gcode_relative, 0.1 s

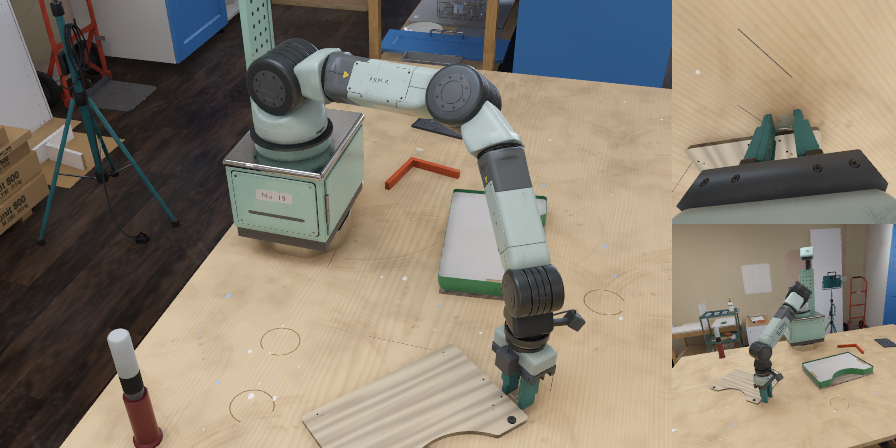R 511 -340 772, 0 0 -100, 77 -64 0, 28. Camera 557 -1236 1749, -30 76 -58, 94 34 -5

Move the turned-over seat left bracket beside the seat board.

G91 G1 X0.3 Y-2.1 Z10.4 A0.1 B0.0 C2.2 S27.4
